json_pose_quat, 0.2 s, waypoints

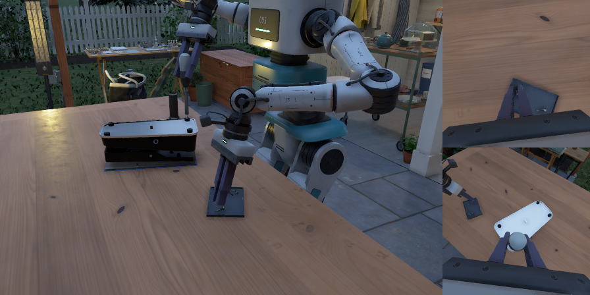R 422 -25 1038, 43 28 -86, 55 -84 0, 37. L 457 387 800, 26 3 -96, 11 -99 0, 11. Base. Camera 754 1157 1282, -34 -86 -38, -93 37 0
{"right": {"position": [0.422, -0.025, 1.038], "rotation": [0.075, -0.924, -0.276, -0.253], "gripper": 0.037}, "left": {"position": [0.457, 0.387, 0.800], "rotation": [0.007, -0.990, -0.052, -0.132], "gripper": 0.011}, "base": [0.000, 0.000, 0.000]}

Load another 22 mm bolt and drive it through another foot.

{"right": {"position": [0.421, -0.025, 1.039], "rotation": [0.075, -0.924, -0.275, -0.254], "gripper": 0.000}, "left": {"position": [0.457, 0.387, 0.801], "rotation": [0.007, -0.990, -0.052, -0.133]}}
